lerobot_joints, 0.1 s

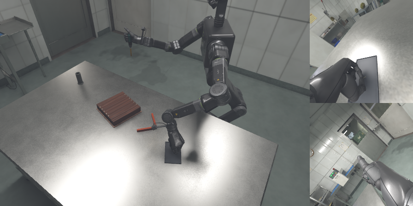R joints 46 8 -34 85 -41 -63 149, 704 -150 317, 97 26 -3, 26 -97 -1, 0, tips 66 95 80, 22 48 73, 5 45 72, -12 43 72, -29 46 73. L joints 12 81 -39 82 52 -82 129, 268 677 8, -1 0 -100, 50 -86 0, 0, tips 18 -39 106, 20 -51 108, 7 -45 64, -10 -43 57, -22 -41 52. Torso joints 295. Base. Camera 334 1399 1059, 5 -73 -68, -100 -7 1
{"right_j1.pos": 45.9, "right_j2.pos": 8.4, "right_j3.pos": -33.9, "right_j4.pos": 84.6, "right_j5.pos": -41.3, "right_j6.pos": -63.2, "right_j7.pos": 148.7, "right_grip.pos": 0, "right_thumb_x.pos": 65.6, "right_thumb_y.pos": 95.2, "right_thumb_z.pos": 79.5, "right_index_x.pos": 21.9, "right_index_y.pos": 47.6, "right_index_z.pos": 73.0, "right_middle_x.pos": 5.4, "right_middle_y.pos": 45.3, "right_middle_z.pos": 72.5, "right_ring_x.pos": -11.9, "right_ring_y.pos": 43.5, "right_ring_z.pos": 72.2, "right_little_x.pos": -28.9, "right_little_y.pos": 45.7, "right_little_z.pos": 73.1, "left_j1.pos": 12.0, "left_j2.pos": 81.3, "left_j3.pos": -38.9, "left_j4.pos": 82.2, "left_j5.pos": 51.9, "left_j6.pos": -81.5, "left_j7.pos": 128.8, "left_grip.pos": 0, "left_thumb_x.pos": 17.8, "left_thumb_y.pos": -38.7, "left_thumb_z.pos": 106.0, "left_index_x.pos": 19.8, "left_index_y.pos": -51.4, "left_index_z.pos": 108.0, "left_middle_x.pos": 6.7, "left_middle_y.pos": -44.7, "left_middle_z.pos": 63.7, "left_ring_x.pos": -10.1, "left_ring_y.pos": -42.5, "left_ring_z.pos": 57.0, "left_little_x.pos": -21.6, "left_little_y.pos": -41.1, "left_little_z.pos": 51.7, "t1.pos": 294.6, "forward.pos": 0.0, "left.pos": 0.0, "turn_left.pos": 0.0}

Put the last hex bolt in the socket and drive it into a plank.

{"right_j1.pos": 46.0, "right_j2.pos": 8.4, "right_j3.pos": -33.8, "right_j4.pos": 84.7, "right_j5.pos": -41.0, "right_j6.pos": -63.4, "right_j7.pos": 148.3, "right_grip.pos": 0, "right_thumb_x.pos": 64.2, "right_thumb_y.pos": 95.1, "right_thumb_z.pos": 80.1, "right_index_x.pos": 22.0, "right_index_y.pos": 47.9, "right_index_z.pos": 70.8, "right_middle_x.pos": 5.5, "right_middle_y.pos": 45.3, "right_middle_z.pos": 69.2, "right_ring_x.pos": -12.0, "right_ring_y.pos": 43.7, "right_ring_z.pos": 69.7, "right_little_x.pos": -29.0, "right_little_y.pos": 45.5, "right_little_z.pos": 72.0, "left_j1.pos": 12.2, "left_j2.pos": 80.5, "left_j3.pos": -39.0, "left_j4.pos": 81.4, "left_j5.pos": 51.3, "left_j6.pos": -81.3, "left_j7.pos": 128.5, "left_grip.pos": 0, "left_thumb_x.pos": 17.8, "left_thumb_y.pos": -42.0, "left_thumb_z.pos": 104.9, "left_index_x.pos": 19.9, "left_index_y.pos": -47.9, "left_index_z.pos": 105.5, "left_middle_x.pos": 6.8, "left_middle_y.pos": -44.5, "left_middle_z.pos": 64.3, "left_ring_x.pos": -10.3, "left_ring_y.pos": -42.8, "left_ring_z.pos": 56.9, "left_little_x.pos": -21.2, "left_little_y.pos": -41.0, "left_little_z.pos": 51.9, "t1.pos": 294.7, "forward.pos": 0.1, "left.pos": 0.0, "turn_left.pos": 0.0}
